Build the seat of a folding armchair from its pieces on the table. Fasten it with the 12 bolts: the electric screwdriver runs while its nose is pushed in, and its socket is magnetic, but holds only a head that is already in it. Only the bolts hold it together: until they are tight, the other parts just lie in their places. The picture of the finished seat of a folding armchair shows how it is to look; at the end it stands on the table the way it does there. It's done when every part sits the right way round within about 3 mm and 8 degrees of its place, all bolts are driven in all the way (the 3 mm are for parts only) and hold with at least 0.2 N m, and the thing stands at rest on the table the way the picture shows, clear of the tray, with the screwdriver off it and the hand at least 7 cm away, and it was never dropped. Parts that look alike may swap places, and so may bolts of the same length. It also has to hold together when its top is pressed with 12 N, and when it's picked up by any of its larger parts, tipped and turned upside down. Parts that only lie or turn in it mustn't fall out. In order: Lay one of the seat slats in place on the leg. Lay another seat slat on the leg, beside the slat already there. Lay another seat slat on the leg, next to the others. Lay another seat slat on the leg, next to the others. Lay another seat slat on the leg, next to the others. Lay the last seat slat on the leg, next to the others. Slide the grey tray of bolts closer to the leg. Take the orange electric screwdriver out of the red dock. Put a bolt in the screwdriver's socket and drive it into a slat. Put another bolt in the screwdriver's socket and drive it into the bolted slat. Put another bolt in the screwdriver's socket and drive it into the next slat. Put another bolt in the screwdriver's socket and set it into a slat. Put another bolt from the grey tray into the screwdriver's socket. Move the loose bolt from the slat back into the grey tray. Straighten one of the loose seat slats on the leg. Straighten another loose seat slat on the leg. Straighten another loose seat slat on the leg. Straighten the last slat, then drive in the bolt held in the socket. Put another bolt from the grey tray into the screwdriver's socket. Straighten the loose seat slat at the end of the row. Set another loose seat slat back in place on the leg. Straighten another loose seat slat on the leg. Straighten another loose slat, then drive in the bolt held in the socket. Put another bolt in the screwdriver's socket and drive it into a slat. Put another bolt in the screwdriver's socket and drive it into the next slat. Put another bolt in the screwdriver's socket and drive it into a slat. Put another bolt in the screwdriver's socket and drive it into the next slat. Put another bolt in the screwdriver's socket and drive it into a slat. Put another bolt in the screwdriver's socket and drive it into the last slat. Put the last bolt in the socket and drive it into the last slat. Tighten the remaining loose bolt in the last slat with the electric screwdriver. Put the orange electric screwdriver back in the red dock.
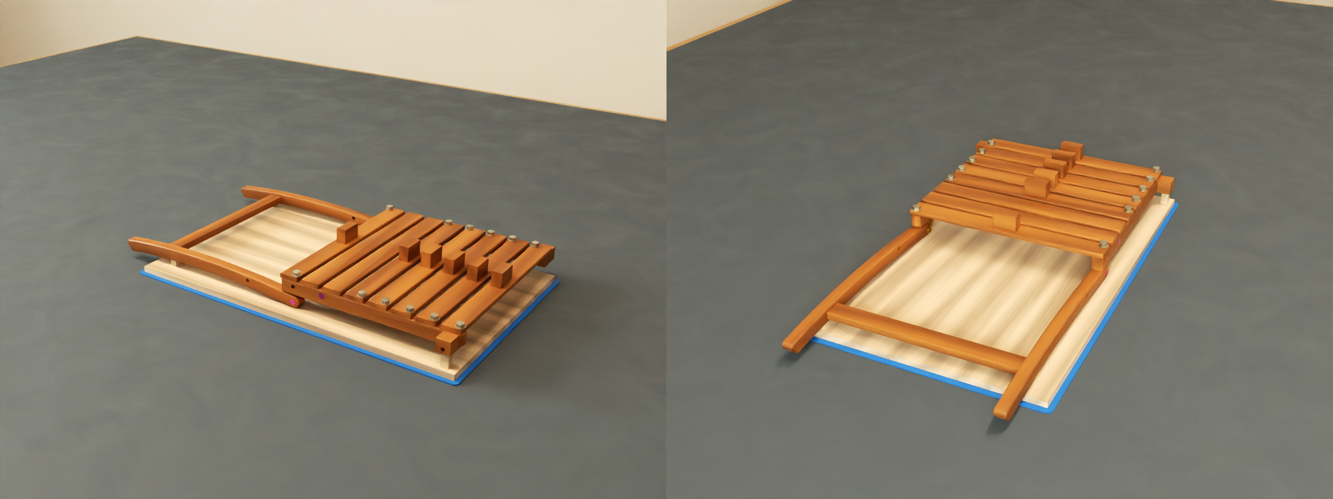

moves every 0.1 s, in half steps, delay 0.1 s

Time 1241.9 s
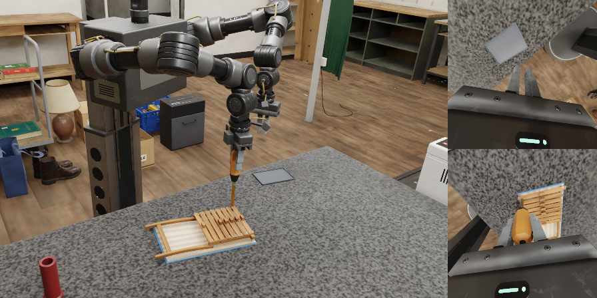C527 R518657545497600499536500407032e475561514 L546659619499600500406499535012e557556669

R498498504
hold
R496498502
hold
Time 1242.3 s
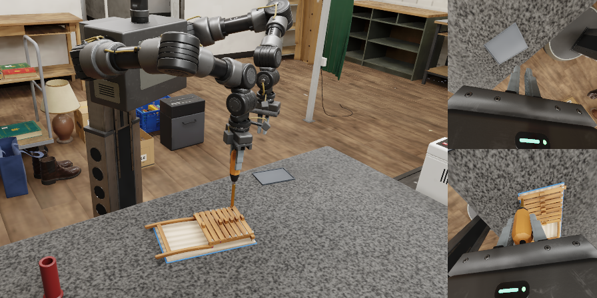C527 R518657545497600498536499407032e475561514 L546659619499600500406499535012e557556669

R498500498
R500500498
R502500498
R502500500
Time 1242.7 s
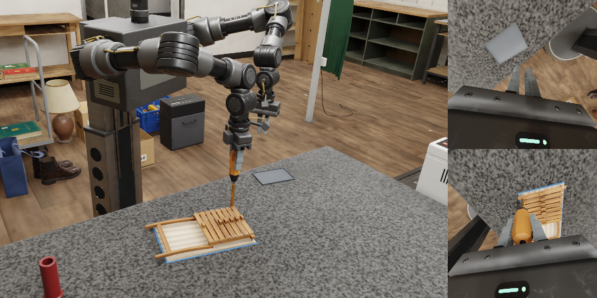C527 R517657545497600499536500407032e475561514 L546659619499600500406500535012e557556669

R502500502
hold
R498500502
hold
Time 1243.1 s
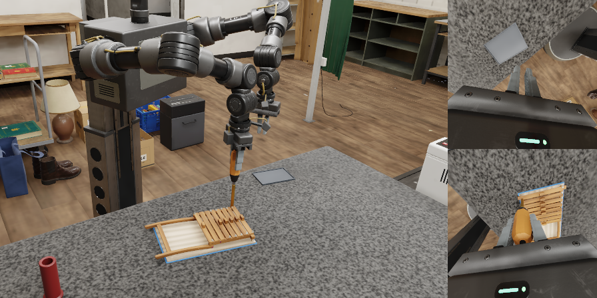C527 R518657545497600498536499407032e475561514 L546659619499600500406500535012e557556669

R498500500
hold
hold
R500500502
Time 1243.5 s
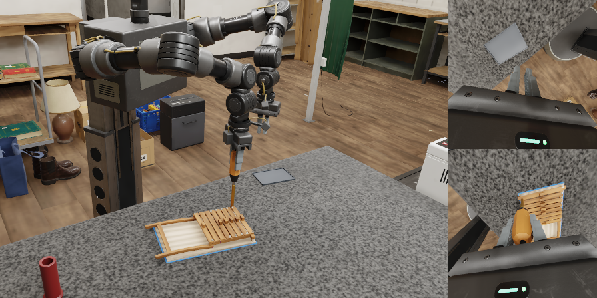C527 R517657545498600498536499407032e475561514 L546659619499600500406499535012e557556669

hold
hold
hold
hold
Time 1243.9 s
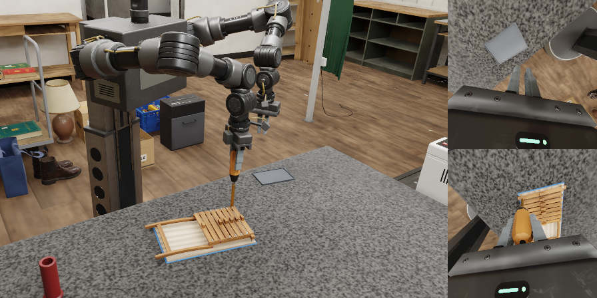C527 R517657545497600498536499407032e475561514 L546659619499600500406500535012e557556669

hold
hold
hold
hold
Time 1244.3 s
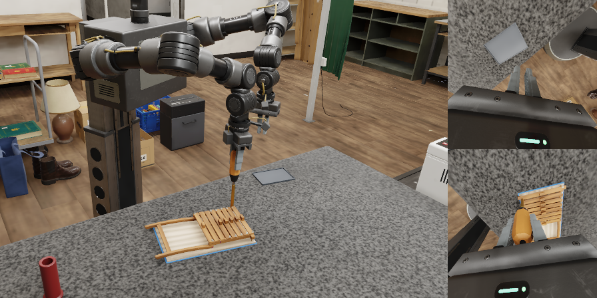C527 R517657545497600498536499407032e475561514 L546659619499600500406500535012e557556669

hold
hold
hold
hold
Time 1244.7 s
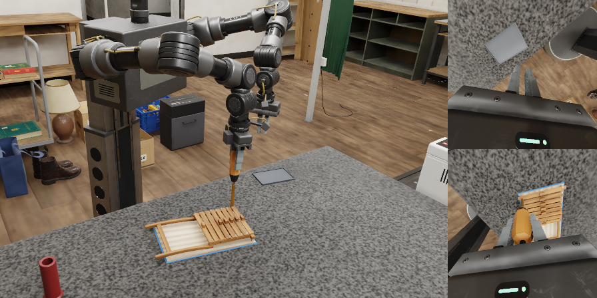C527 R517657545497600498536499407032e475561514 L546659619499600500406500535012e557556669

hold
hold
hold
hold
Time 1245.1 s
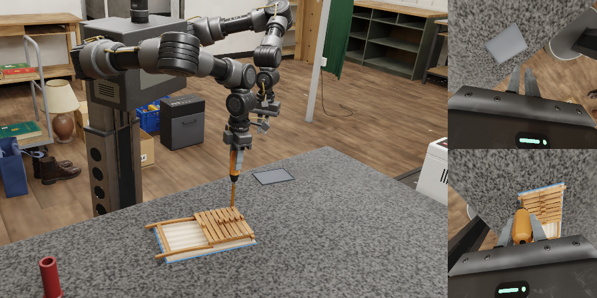C527 R517657545497600498536499407032e475561514 L546659619499600500406500535012e557556669

hold
hold
hold
hold
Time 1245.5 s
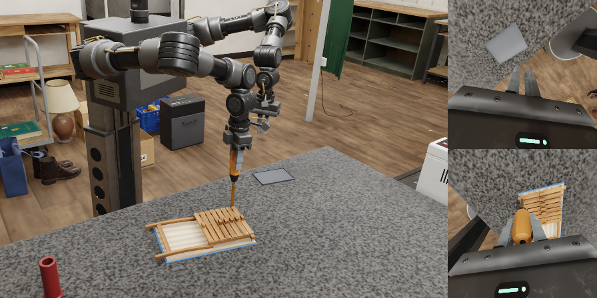C527 R517657545497600498536499407032e475561514 L546659619499600500406500535012e557556669

hold
hold
hold
R500502500
R500506500
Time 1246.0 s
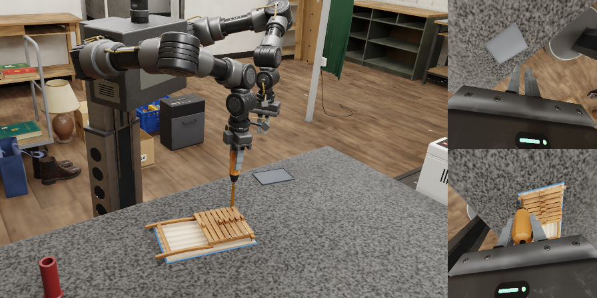C527 R517657545497600498536499407032e475561514 L546659619499600500406500535012e557556669

R500510500
R502510500
R502508500
R500508500
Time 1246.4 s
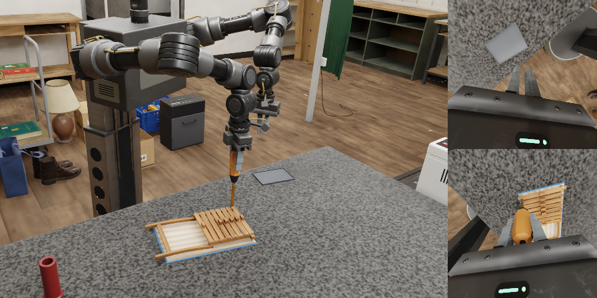C527 R518658545497600498536499407032e475562515 L545659619500600500406500535012e557556669

hold
R498506498
R500506498
hold
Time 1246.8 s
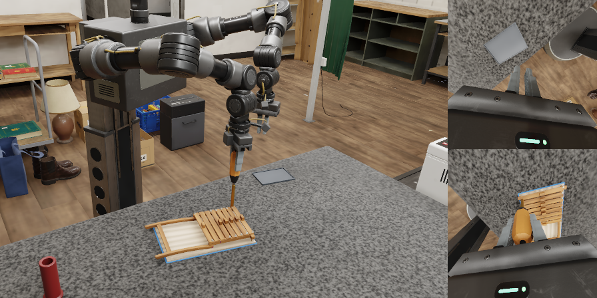C527 R517658545497600498536499407032e475562514 L545659619500600500406500535012e557556669

R502508498
R502508500
hold
R500506500
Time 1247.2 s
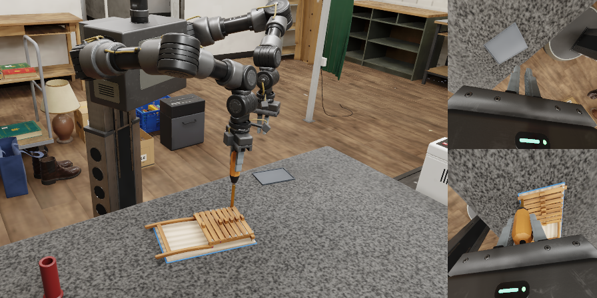C527 R518658545497600498536500407032e475562515 L545659619500600500406500535012e557556669

hold
R498506500
R498508500
hold
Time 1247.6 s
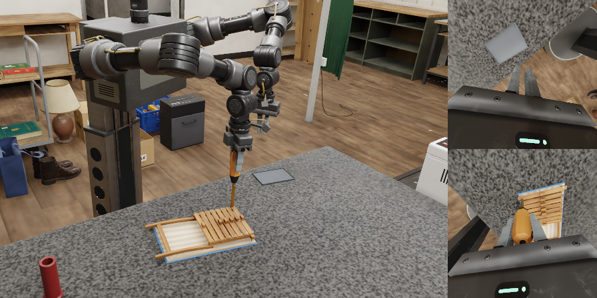C527 R517658545497600498536499407032e475562514 L545659619500600500406500535012e557556669

hold
hold
hold
hold
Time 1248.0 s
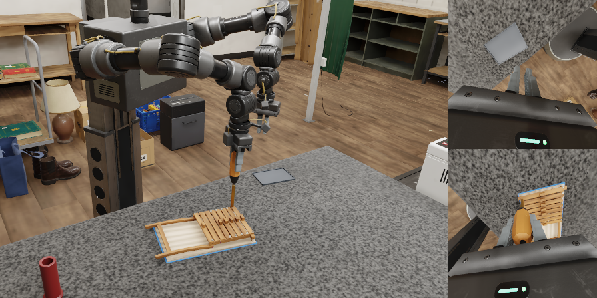C527 R517659545497600498536499407032e475562514 L545659619500600500406500535012e557556669

hold
R500508498
hold
hold
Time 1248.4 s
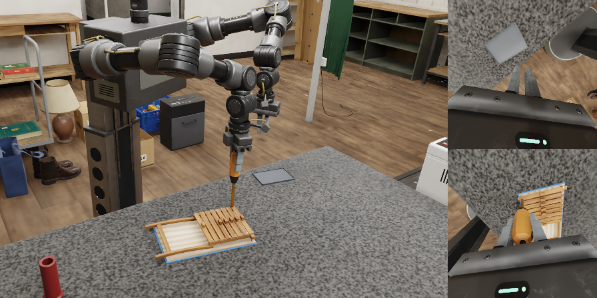C527 R517659545497600498536499407032e475562514 L545659619500600500406500535012e557556669

hold
hold
R500508500
hold
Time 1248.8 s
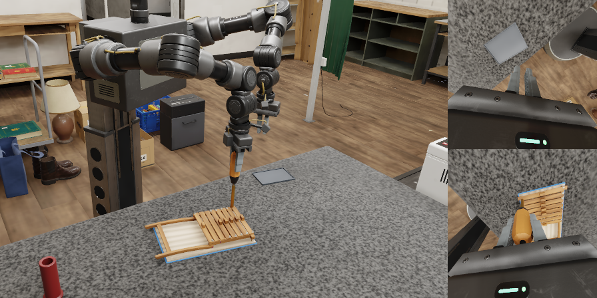C527 R518659545497600498536500407032e475563514 L545659619500600500406500535012e557556669

hold
hold
R500508500
hold
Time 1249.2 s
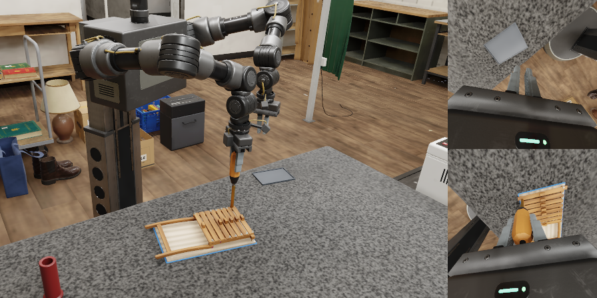C527 R518659545497600498536499407032e475563514 L545659619500600500406500535012e557556669

hold
hold
hold
hold
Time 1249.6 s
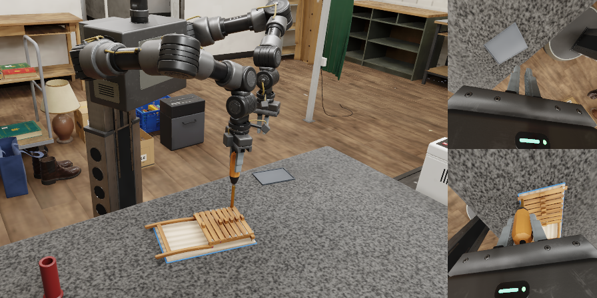C527 R518659545497600498536499407032e475563514 L545659619500600500406500535012e557556669

R500508498
hold
hold
hold
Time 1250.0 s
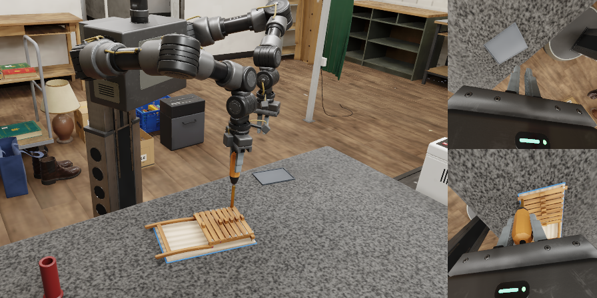C527 R518659545497600498536500407032e475563514 L545659619500600500406500535012e557556669

hold
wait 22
R498502498
R498486496
R498470496
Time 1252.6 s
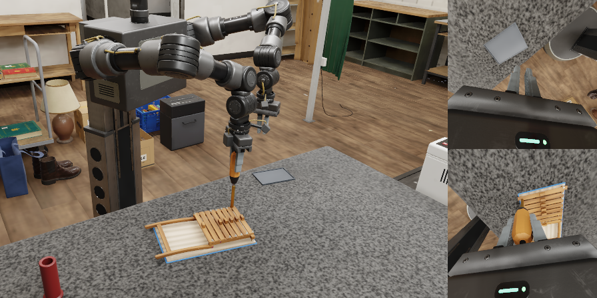C527 R517658545497600499536500407032e475562514 L546659619499600500406500535012e557556669

R498474496
hold
hold
hold
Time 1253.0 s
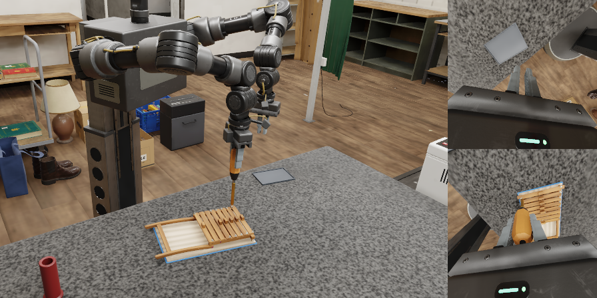C527 R517655545497600498536500407032e474560513 L546659619499600500406500535012e557556669

hold
hold
hold
hold
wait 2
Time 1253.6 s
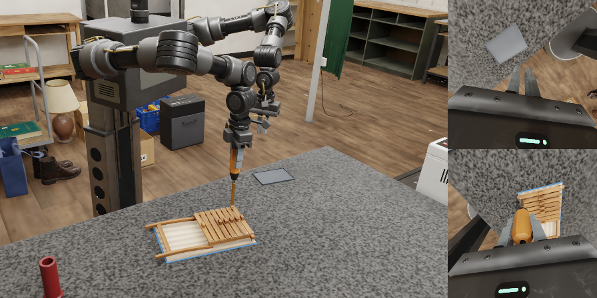C527 R517655545497600499536500407032e474560513 L546659619499600500406500535012e557556669

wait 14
R500488502
R502476502
R507470491
R513476473
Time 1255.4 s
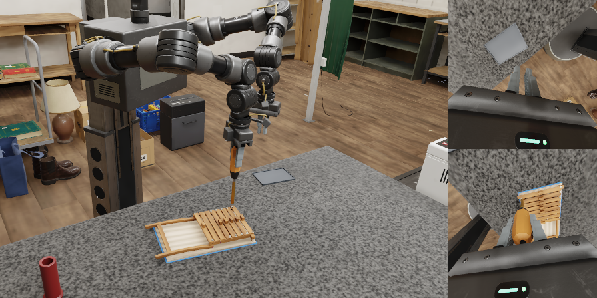C527 R518653545497600499536500407032e474559514 L546659619499600500406499535012e557556669

R523486448
R536496421
R546500404e500502502
R548500398
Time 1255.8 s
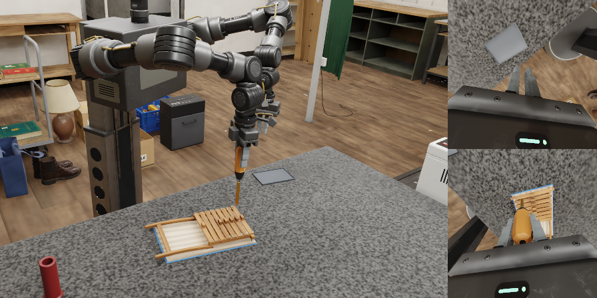C527 R523651533497600499536500407032e473558513 L546659619500600500406500535012e557556669

R544504406
R536512421
R524522442
R516526463
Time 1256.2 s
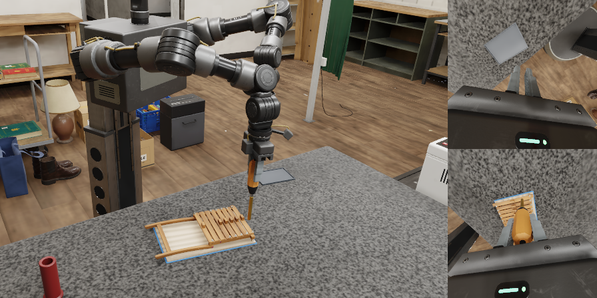C527 R532653515497600499536500407032e475562515 L546659619500600500406500535012e557556669

R508522481
R503514492
R500506500
R498506504
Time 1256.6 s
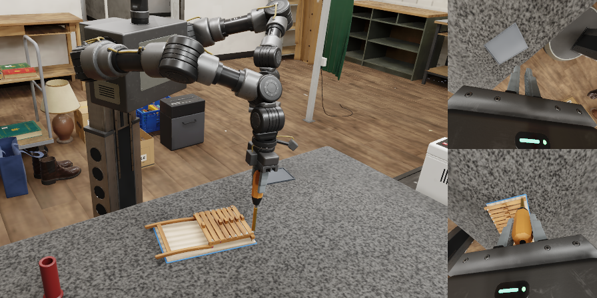C527 R533657511497600499536500407032e477565515 L546659619499600500406499535012e557556669

R500506502
R500506500
R500510500
R500512500e501518494
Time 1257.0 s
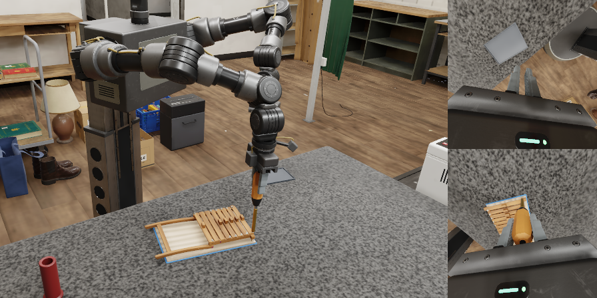C527 R533658512497600499536500407032e477566516 L545659619500600500406500535012e557556669

R500512500
R498512500
hold
hold
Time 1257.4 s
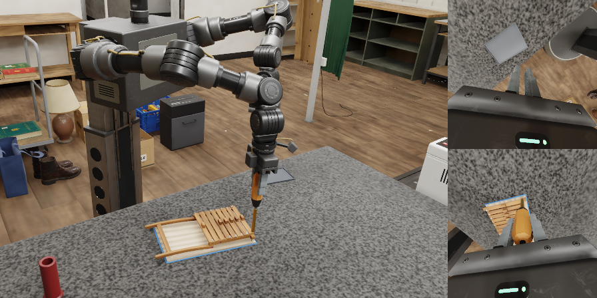C527 R533658512497600498536500407032e477567515 L545659619500600500406500535012e557556669

hold
hold
R502510500
hold
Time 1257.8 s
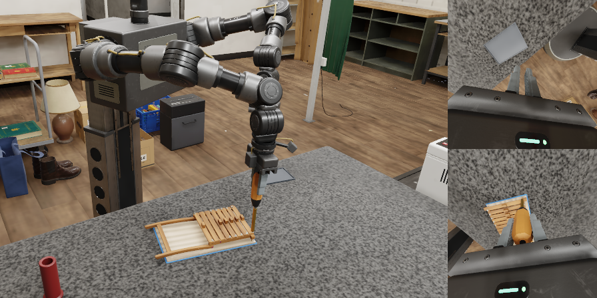C527 R533658512498600499536500407032e477567515 L545659619500600500406500535012e557556669

hold
hold
hold
R498512500
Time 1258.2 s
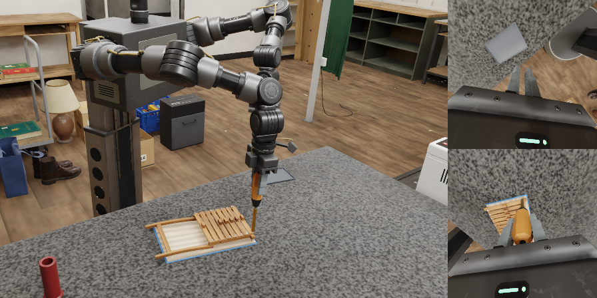C527 R533658512497600498536499407032e477567515 L545659619500600500406500535012e557556669

hold
R500512502
hold
R496512500
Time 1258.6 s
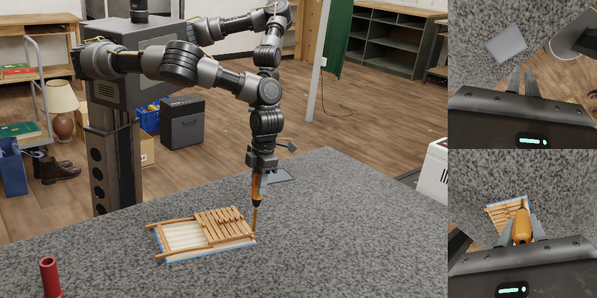C527 R533658512498600498536498407032e477567515 L545659619500600500406500535012e557556669

hold
R500512500
hold
hold
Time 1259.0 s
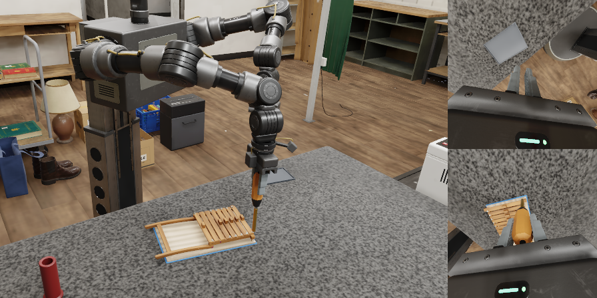C527 R533658512498600498536499407032e476567514 L545659619500600500406500535012e557556669

hold
hold
hold
hold
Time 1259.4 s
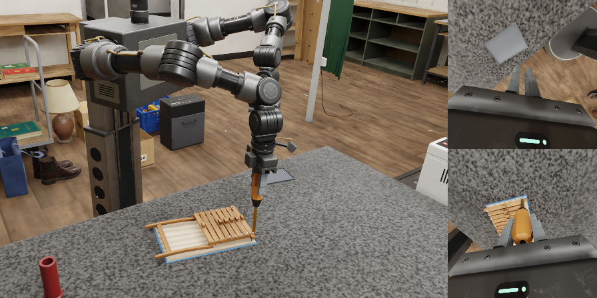C527 R533658512498600498536499407032e477567515 L545659619500600500406500535012e557556669

hold
hold
hold
hold
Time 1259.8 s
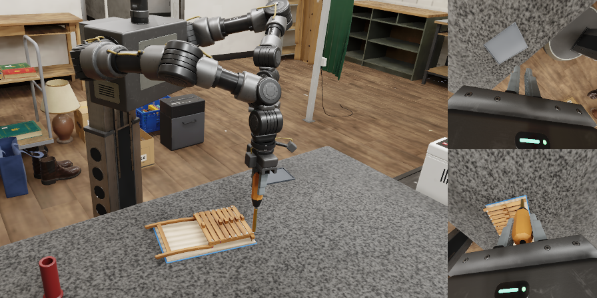C527 R533658512498600497536498407032e476567514 L545659619500600500406500535012e557556669

hold
hold
hold
hold
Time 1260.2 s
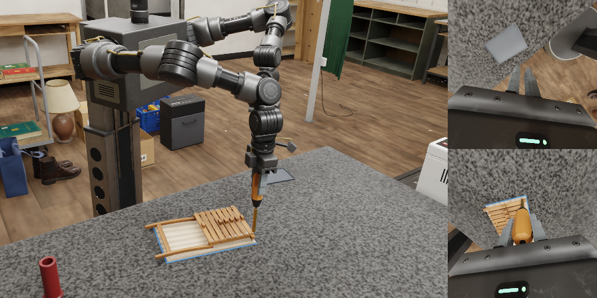C527 R533658512497600498536499407032e477567515 L545659619500600500406500535012e557556669

hold
hold
hold
hold
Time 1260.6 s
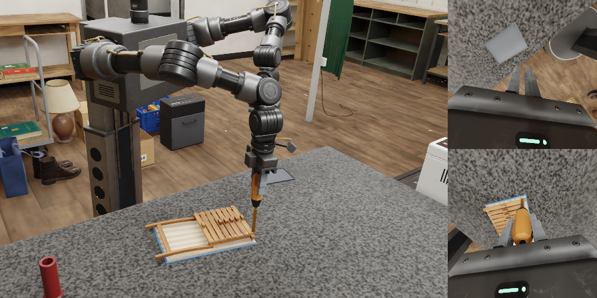C527 R533659512497600498536499407032e477567515 L545659619500600500406500535012e557556669

R500512498
hold
hold
hold
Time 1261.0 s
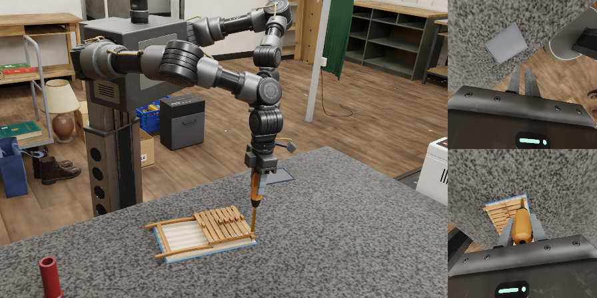C527 R533659512497600499536500407032e477568515 L545659619500600500406500535012e557556669

hold
hold
hold
R500508498
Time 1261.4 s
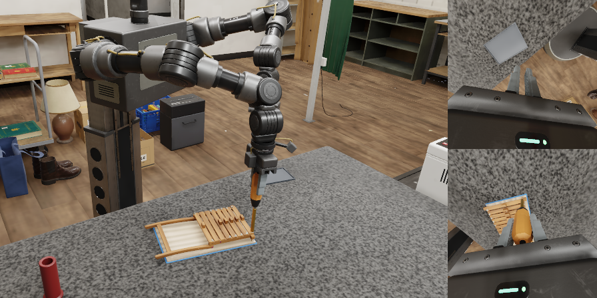C527 R533659512498600499536500407032e476567514 L545659619500600500406500535012e557556669

hold
hold
hold
hold
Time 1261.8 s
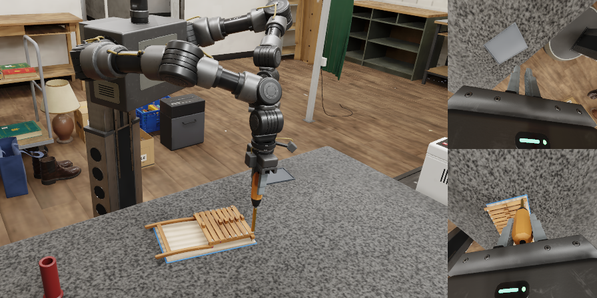C527 R533658512498600498536499407032e476567514 L546659619500600500406500535012e557556669

hold
R502510500
hold
hold
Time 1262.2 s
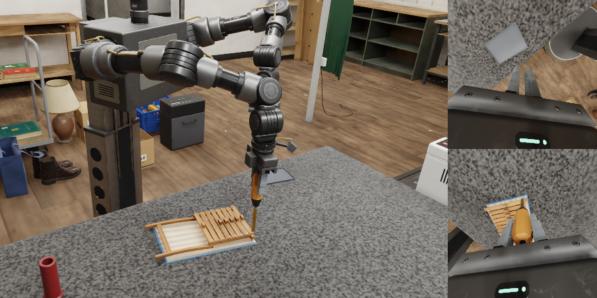C527 R533658512498600498536499407032e477567515 L545659619500600500406500535012e557556669

hold
R500510502
R498512498
R498512500
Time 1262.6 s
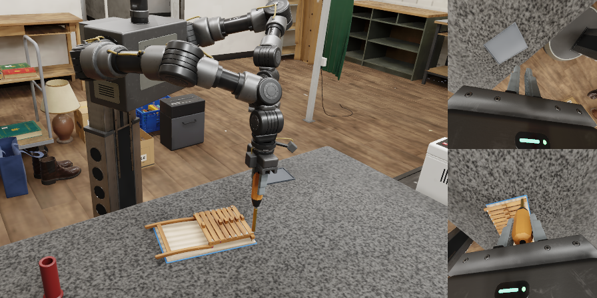C527 R533659512498600498536499407032e477567515 L545659619500600500406500535012e557556669

hold
hold
hold
R496512502
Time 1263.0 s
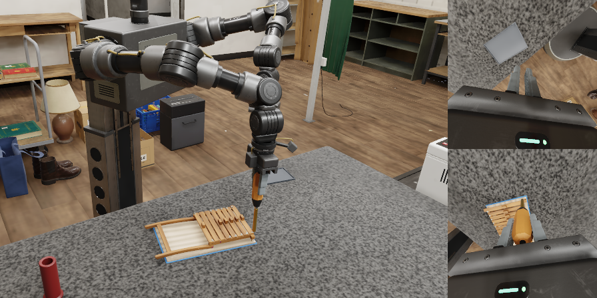C527 R534659512498600498536498407032e476567514 L546659619500600500406500535012e557556669

hold
hold
hold
hold
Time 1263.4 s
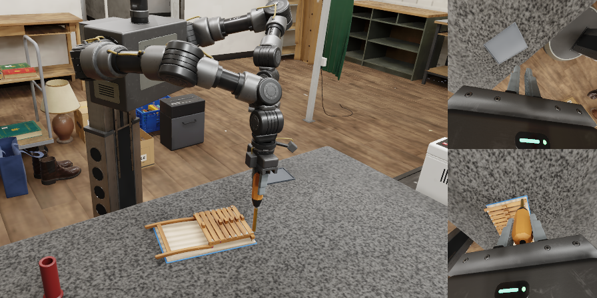C527 R533659512498600497536498407032e477567515 L546659619500600500406500535012e557556669

hold
hold
hold
hold
